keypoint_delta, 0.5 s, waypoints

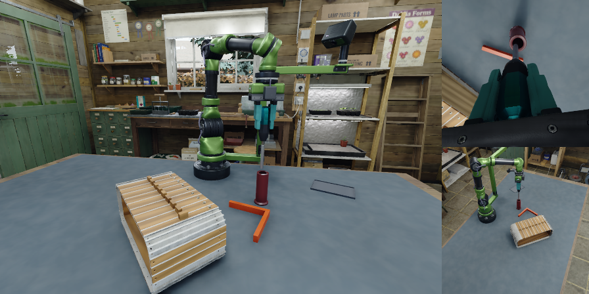R 133 97 625, 0 100 2, 100 0 8, 31. Camera 366, 0 26 97, 100 0 0

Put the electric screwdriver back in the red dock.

R504568502530501501469501497
